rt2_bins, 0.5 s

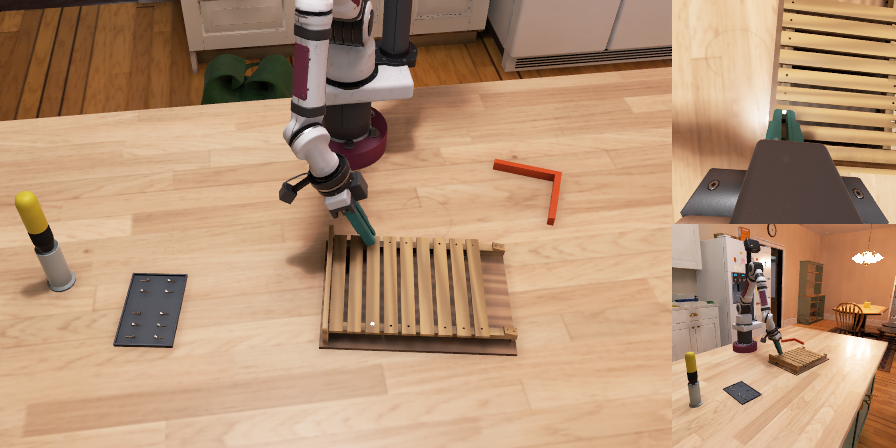R 307 -4 54, 7 41 -91, 98 -17 0, 6. Camera 1131 -171 995, -67 9 -74, 13 99 0

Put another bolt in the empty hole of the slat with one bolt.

0 128 128 128 128 128 128 219
